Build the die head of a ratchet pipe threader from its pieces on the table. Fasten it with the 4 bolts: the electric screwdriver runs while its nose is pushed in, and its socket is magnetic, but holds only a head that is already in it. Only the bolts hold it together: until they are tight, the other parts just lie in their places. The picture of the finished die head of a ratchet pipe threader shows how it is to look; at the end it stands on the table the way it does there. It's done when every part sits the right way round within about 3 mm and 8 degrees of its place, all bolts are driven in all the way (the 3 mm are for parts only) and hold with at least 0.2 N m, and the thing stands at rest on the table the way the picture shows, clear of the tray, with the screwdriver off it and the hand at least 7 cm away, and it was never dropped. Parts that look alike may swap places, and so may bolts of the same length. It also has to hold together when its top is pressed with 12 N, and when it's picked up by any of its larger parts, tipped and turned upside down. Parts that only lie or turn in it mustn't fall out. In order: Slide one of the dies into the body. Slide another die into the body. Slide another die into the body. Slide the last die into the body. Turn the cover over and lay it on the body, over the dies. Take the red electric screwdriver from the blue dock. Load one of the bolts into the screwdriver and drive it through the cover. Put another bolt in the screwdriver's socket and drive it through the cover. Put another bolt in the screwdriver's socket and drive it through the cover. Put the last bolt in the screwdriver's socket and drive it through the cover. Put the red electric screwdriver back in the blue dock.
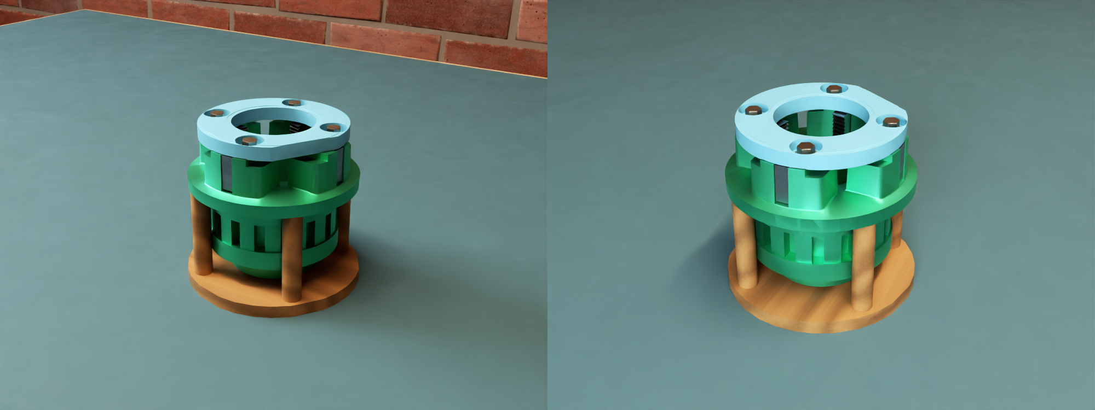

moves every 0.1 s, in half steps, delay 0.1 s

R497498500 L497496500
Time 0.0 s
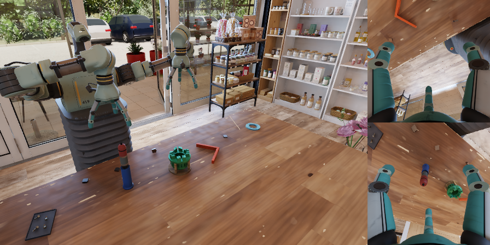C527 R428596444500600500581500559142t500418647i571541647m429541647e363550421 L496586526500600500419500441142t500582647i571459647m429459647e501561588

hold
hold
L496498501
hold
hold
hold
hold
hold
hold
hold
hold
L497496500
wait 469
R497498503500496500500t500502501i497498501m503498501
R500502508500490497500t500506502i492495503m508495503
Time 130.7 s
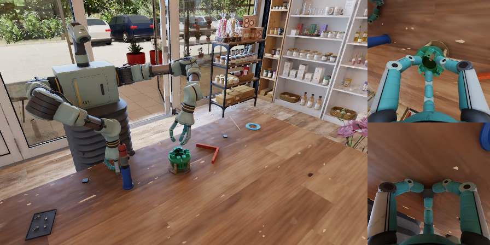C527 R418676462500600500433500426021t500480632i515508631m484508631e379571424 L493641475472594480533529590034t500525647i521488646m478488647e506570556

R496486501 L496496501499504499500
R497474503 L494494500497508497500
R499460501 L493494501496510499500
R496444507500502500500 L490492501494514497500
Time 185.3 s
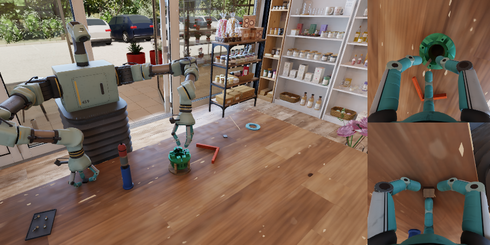C527 R384676442500600500540500592037t500474632i523514632m477514632e333584407 L500641468495594467402502518034t500525647i522488646m478487646e506570557

R497496500t500499501i500500501
R497496500m500500501
hold
hold
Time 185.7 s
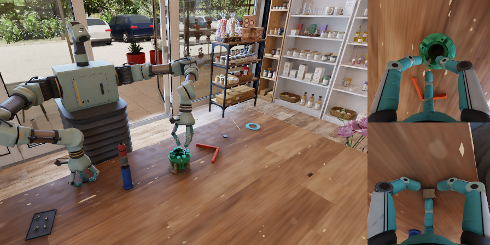C527 R384676442500600500540500592038t500473633i523513632m477514632e332585407 L500641468495594467402502518034t500525647i522488646m478487646e506570557

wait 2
Rt500505500i497498500m504498500
Ri496498500
Rt500505500i496498500m504497500
R499500501t500503500i496498500m504497500
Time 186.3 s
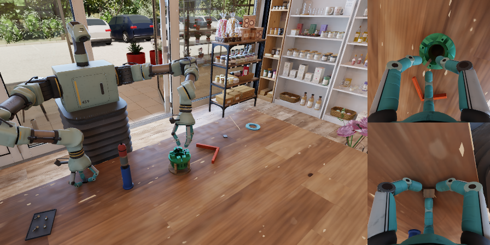C527 R384675442500600500540500592030t500477633i520512632m480512633e332584407 L500641468495594467402502518034t500525647i522488646m478487646e506570557

Rt500503500i496497500m504497500
Rt500503500i496497500m504498500
Rt500503500i499500500m500501500
Rt500501499i497498498m503499498
Rt500506496i490495494m510495494
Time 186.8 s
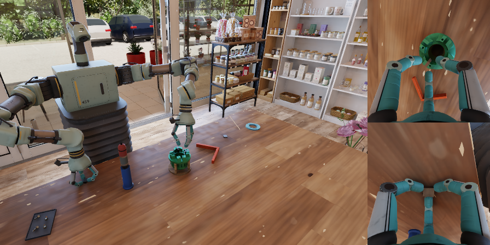C527 R385675442500600500540500592023t500480633i517510633m483510633e333585407 L500641468495594467402502518034t500525647i522488646m478487646e506570557

R499498501t500510493i485491489m516491489
Rt500511492i484491488m516491488
Ri485491489m515491489
Rt500512492i487492491
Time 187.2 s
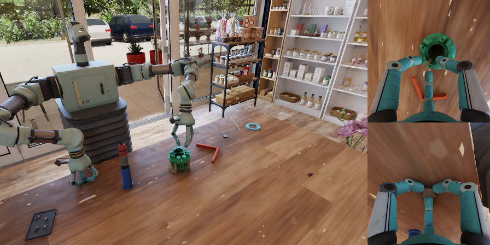C527 R385675442500600500540500592020t500480633i515509631m485509631e333584407 L500641468495594467402502518034t500525647i522488646m478487646e506570557

Ri488492492
hold
R497500500
Rt500512491
Ri489491493m514491490
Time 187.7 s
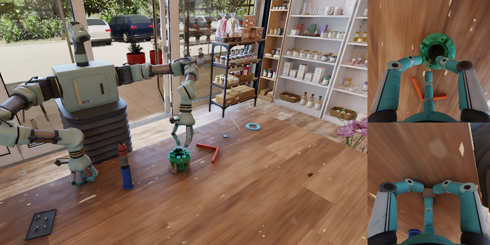C527 R385675442500600500540500592020t500480633i514509630m485508631e333584407 L500641468495594467402502518034t500525647i522488646m478487646e506570557

Re462578505
hold
R494500500500500500500
hold
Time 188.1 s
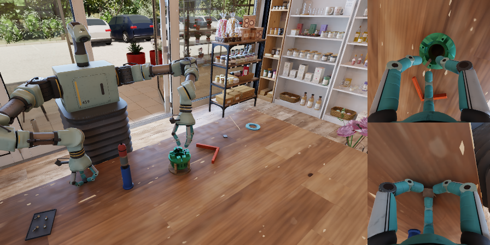C527 R385675442500600500540500592020t500480632i514509630m485508631e328593408 L500641468495594467402501518034t500525647i522488646m478487646e506571557

hold
hold
hold
Ri489490493
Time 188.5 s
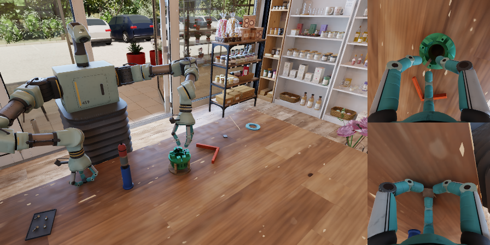C527 R385675442500600499540500592020t500480632i514509630m485508631e328594408 L500641468495594467402502518034t500525647i522488646m478487646e506570557

Rt500513491
hold
Rm513491490
hold
Ri490490493
Rm513490490
hold
Ri490489493
hold
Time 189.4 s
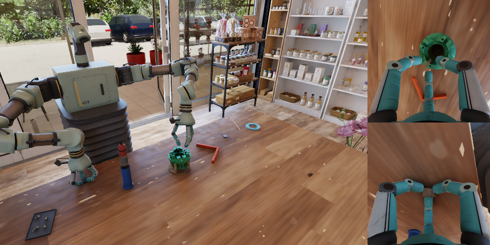C527 R385675442500600499540500592020t500480632i515509631m485508631e328594408 L500641468495594467402502518034t500525647i522488646m478487646e506571557

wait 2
Rt500513490
Rm513490491
hold
Rt500514490
hold
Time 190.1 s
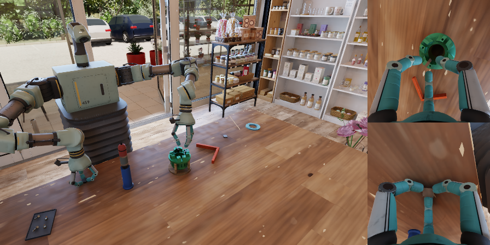C527 R385675442500600499540500592020t500480632i515508631m485508631e328594408 L500641468495594467402502518034t500525647i522488646m478487646e506571557

hold
Ri491490494
Rm512490491
hold
hold
Rt500514489
hold
hold
Ri491489494
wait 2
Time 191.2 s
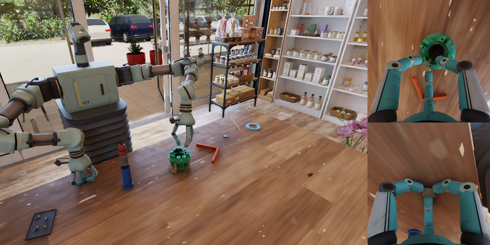C527 R385675442500600499540500592020t500480632i515508631m485508631e328594408 L500641468495594467402502518034t500525647i522488646m478487646e506571557

hold
hold
Rm511490491
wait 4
Ri492489493
hold
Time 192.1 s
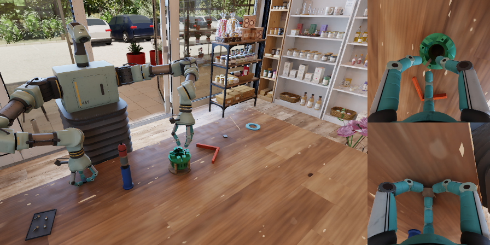C527 R384675442500600499540500592020t500479632i515508631m485507631e328594408 L500641468495594467402502518034t500525647i522488646m478487646e506571557

Ri492489494
hold
Rm511490492
hold
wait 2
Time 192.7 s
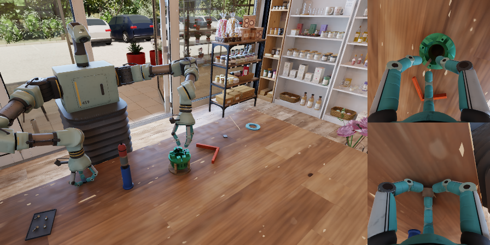C527 R384675442500600499540501592020t500479632i515508631m485507631e328594408 L500641468495594467402502518034t500525647i522488646m478487646e506571557

hold
Rm510490492
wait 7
Ri493489494
R499496501 L497496500500498500500
R497492500t500515488 L496496501500496503500
R497480500 L492494503500492506500
R500464500m509491493 L487490504500488508500
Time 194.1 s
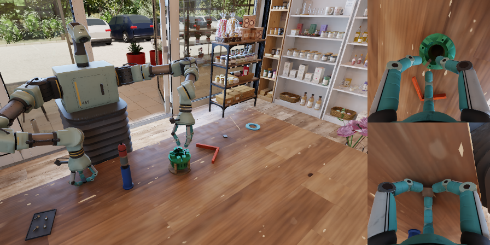C527 R384675442500600499540500592020t500479632i516507631m485507631e328594408 L499640468495594467401501517034t500525647i522488646m478487646e506571557

R504450507501498499500 L483486506502480513500
R510442515501496496500 L479482507503472517500
R520440528504492493500 L472478509504464521500i501499500m499500500
R533442541508488489500m509490493 L465476510504456527500
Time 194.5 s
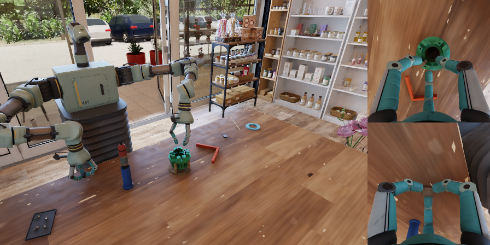C527 R386666443502600500538499592020t500479632i516507631m485507631e327589407 L497638469491594467400492503034t500525647i522488646m478487646e506571558

R547446555511484483500 L459472513507448532500t500501499
R558448563513482479500e538492501 L458468514509442537500
R567448563513480479500i493490495 L456464516512440540500t500501500m499499500e500494511
R574448556513480479500 L456462516513438541500
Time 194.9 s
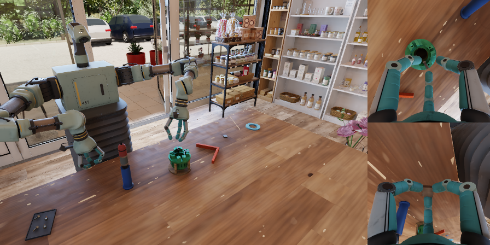C527 R395657453512599507528489595020t500479632i515507631m485507631e332587407 L489634471483593467409473470036t500526646i522487647m478487646e506570560

R581446546511478477500 L453462516516438541500i501500500
R587450537511480474500 L452466515517436542500
R591450533511480474500 L451466513519438541500t500501500
R594450530511480474500 L452464512520438539500
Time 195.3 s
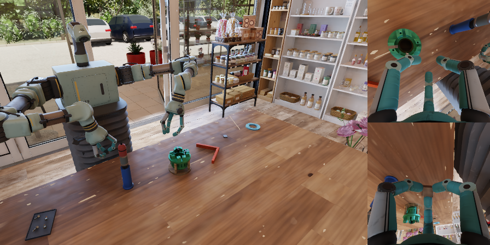C527 R411647462524596517513480597020t500479632i516507632m485507631e341585408 L481627474472590467438457435037t500526647i523487647m477487646e506569563

R595452529508480474500m508490493 L452464512523440539500i501499500
R595454520508482474500 L452466515524440541500m499500500
R593456511507484476500 L452468515524444541500e500494506
R595458501507484476500 L452472512524448538500
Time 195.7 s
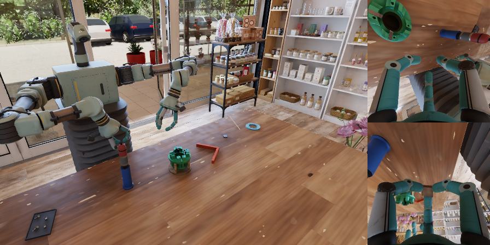C527 R429639467536590526498473596020t500479632i516507632m485507631e351586410 L472621476462586467479457412039t500527647i524486647m476487646e506569565

R589466498504486479500 L453482505521456530500t500501500m500499500
R581484501504488482500 L452500498517466522500
R564498507503492486500 L455514492511480514500
R544512510 L460524486506490508500
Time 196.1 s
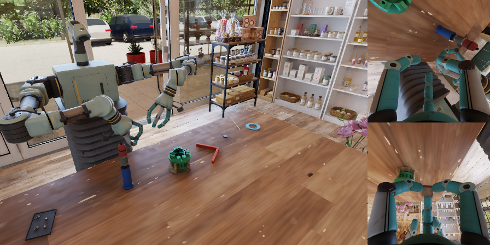C527 R446634467544584532486472595020t500479632i516507632m485507631e359587413 L464619477456583467510468406040t500528647i524486647m476486646e506569566

R526516508 L470526485
R514516508 L477522486
R506510506 L486512492
Rm508490494
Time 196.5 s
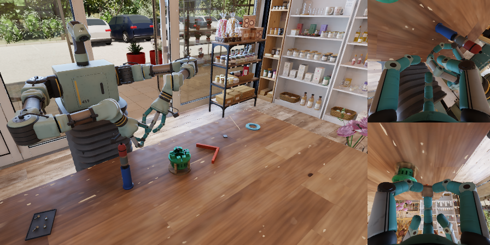C527 R451637469545583533484471594020t500479632i516507632m485507631e363590415 L459624474454583467513470406040t500528647i524486647m476486646e506571561

Rt500515487
hold
hold
hold
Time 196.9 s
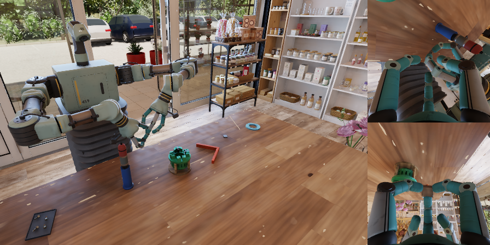C527 R451637469545583533484471595020t500479632i515507632m485506632e364591415 L459624474454583467513470406040t500528647i524486647m476486646e506571561

hold
hold
hold
hold
hold
Ri493490494m507490494
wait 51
L497500500
L496504499503498500500
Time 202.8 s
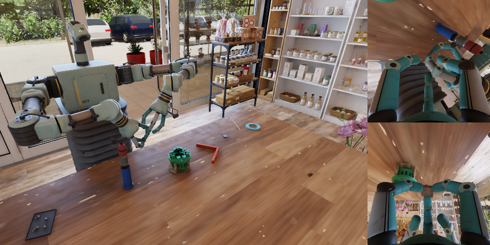C527 R451637469545583533484471595020t500479632i515507632m485506632e364591415 L459624474454583467513469406040t500528647i524486647m476486646e506571561

L493512499506496500500
L491520497510494501500
R497498500 L491528494514492503500
L491530492514492503500
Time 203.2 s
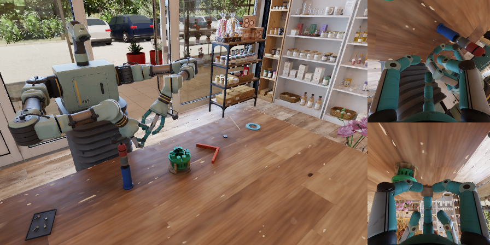C527 R451637469545583533484471595020t500479632i515507632m485506632e364591415 L458627474455583469515472405040t500528647i524486647m476486646e506572559

L490528493511492503500
L486526492509496503500
L484522493
Ri493489494 L483518492503498500500
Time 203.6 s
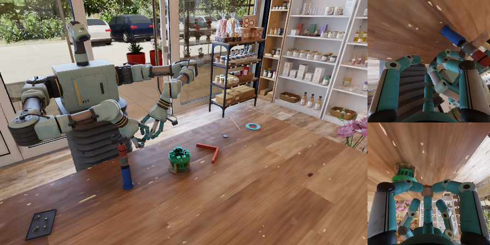C527 R451638469545583533484471595020t500479632i515507632m485506632e364591415 L457632472454585473520480404040t500528647i524486647m476486646e506573554

L486514492
L487510493
L491506494
hold
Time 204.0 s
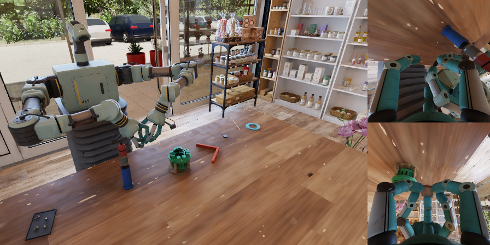C527 R451638469545583533484471595020t500478632i515507632m485506632e364591415 L455636471454585474521482404040t500528647i524486647m476486646e506575551

Ri493490494 Lm499501500
hold
Lm499501501
hold
Lm498501501
hold
Lm498502500
hold
hold
hold
hold
hold
hold
hold
hold
hold
hold
hold
Lm499502500
hold
hold
hold
Lm499503500
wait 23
Lm500502501
hold
Lm500502500
hold
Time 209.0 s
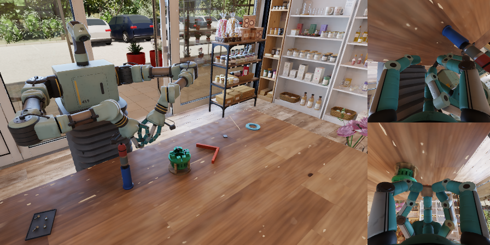C527 R451638469545583533484471595020t500478632i516506632m485506632e364591415 L454636470454585474521482404040t500528647i524486647m476486647e506575551

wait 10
L496498501
L496498501497500500500
Lm499502499
hold
Lt500499500
hold
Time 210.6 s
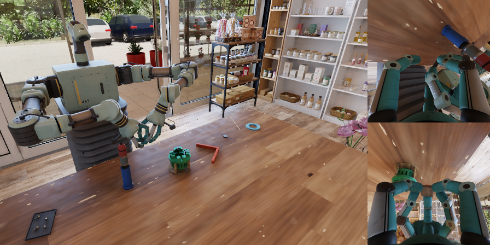C527 R451638469545583533484471595020t500478632i516506632m485506632e364591415 L454636471454585473521480404040t500528647i524486647m476486646e506575552

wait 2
Lt500496500i498501500m500501501
Lt500489500i491505500m508505501
Lt500494500i491505500m509505501
Lt500493499i495503500m505503500
Lt500497499m502503499
Lt500494498i496502498m504504497
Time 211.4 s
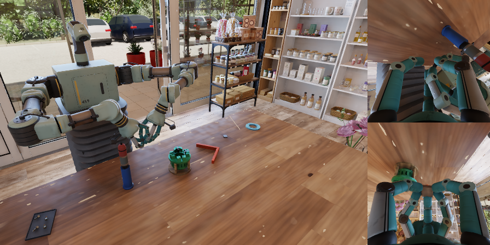C527 R451638469545583533484471595020t500478632i516506631m485506632e364591415 L454636471454585473521480404026t500522647i516490647m482488647e506575552

Lt500491496i492505495m509507495
Lt500488495i489506494m511508494
Li493504496
hold
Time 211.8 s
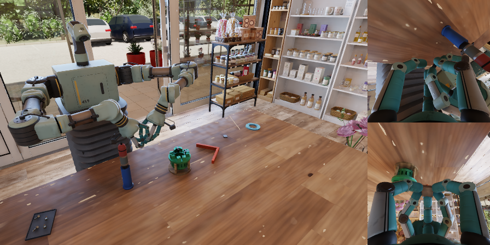C527 R451637469545583533484471595020t500478632i516507632m485506632e364591415 L454636470454585473521480404018t500520647i509495643m484488646e506575552

Lt500490496m509509495
hold
Lm509510495
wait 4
Rt500509494i496495497m504495497
Rt500500499i499500500m501500500
Rt500498500i501501500m499501500
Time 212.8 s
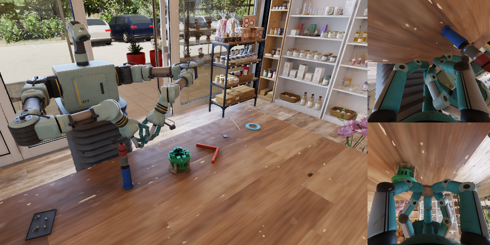C527 R451637469545583533484472595020t500478632i516507632m485506632e364591415 L454636470454585473521480404015t500520647i506496641m484488646e506575552

Rt500497500i502501499m497501500
Rt500496500i503501499m496502500 Lm508510495
Rt500493501i506503500m492505500
Ri507504500m493505500 Lm508511495
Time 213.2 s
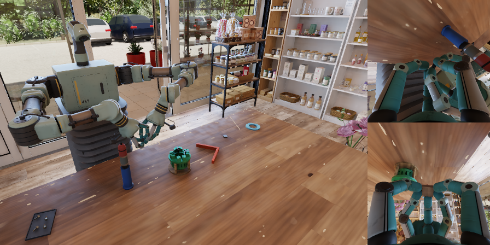C527 R451637469545583533484471595026t500476631i518509632m483508632e364591415 L454636470454585473521480404015t500520647i506496641m485488646e506575552

Rt500499501i505504501m496504501
Rt500502500i502502500 Lm507512495
Ri499501500
Ri499500500
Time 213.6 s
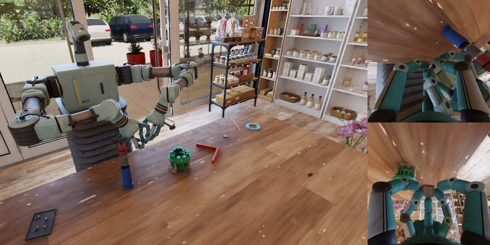C527 R451637469545583533484471595038t500472632i524513632m477513633e364591415 L454636471454585473521481404015t500519647i506496641m485488646e506575552

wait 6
Lm506512495
hold
hold
Lm507512495
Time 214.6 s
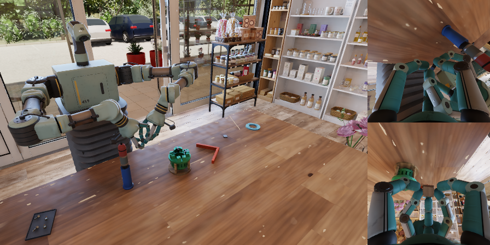C527 R451637469545583533484471595037t500473632i523513632m477513633e364591415 L454636471454585473521480404015t500519647i506496641m484488646e506575552

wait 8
R496494499
R491488497
R487478493
R479464487
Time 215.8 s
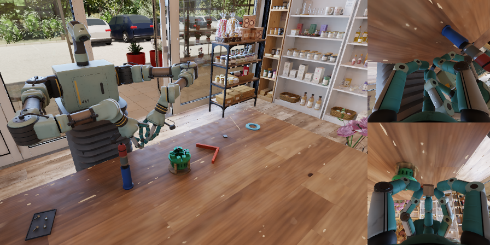C527 R451636468545583533484471595037t500473632i523513632m477513633e363590415 L454636471454585473521480404015t500519647i506496641m484488646e506575552

R470454482
R462446479 L500498500503498500500
R452448481497500503500 L506498500507492499500m507513495
R436458482494500506500 L514498497513484496500
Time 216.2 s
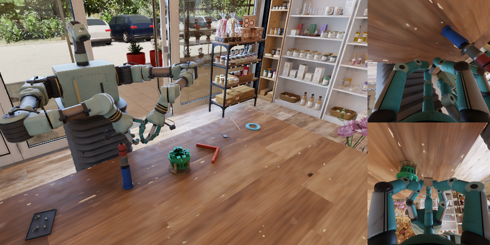C527 R446629465545583532484472595037t500473632i523513632m477513633e359586413 L454636470454585473522481404015t500519647i506496641m484488646e506575551

R421470484492500511500e449454486 L524496496521474493500e493472476
R402484485489498517500 L535496493530464490500
R394494482486498520500 L544496493535456487500
R392500475485500521500 L548496491538450484500m508512495
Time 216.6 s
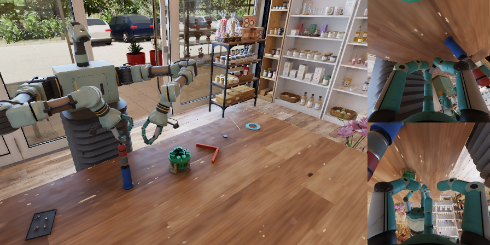C527 R431624462539588527486476596037t500473632i523513632m477513633e349578410 L460637470462590478538494408015t500519647i506496641m483489646e505571549

R394502468483500523500i501501500 L549498490537448483500
R395502458483500526500 L551500488535446478500
R396500451483500526500 L554500488532444479500
R401500441483500526500 L554500488530444476500
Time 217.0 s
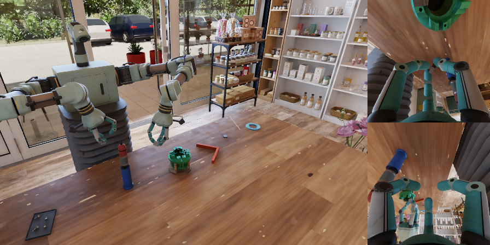C527 R411625455526595518489485598038t500473632i524514632m477513633e337571408 L470637468478597490566508425016t500519647i506496641m483489647e502564541

R409502436482500524500t500499500m499501499 L549500490527446476500
R422504429482498524500 L547500490524448476500
R434502424483500523500e459468507 L540506491520454477500
R447498423486500520500 L531514494515464481500
